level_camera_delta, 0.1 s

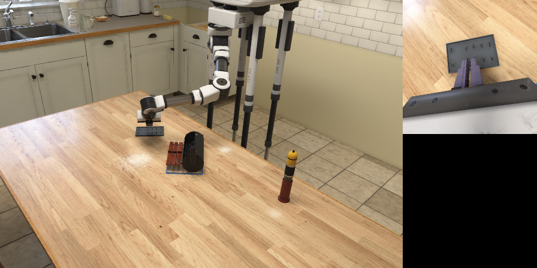R -234 815 1510, -10 76 64, 99 0 14, 6. Base. Camera 891, 2 50 87, 100 -4 0

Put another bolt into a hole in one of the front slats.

R536492482482504497498 B500500500
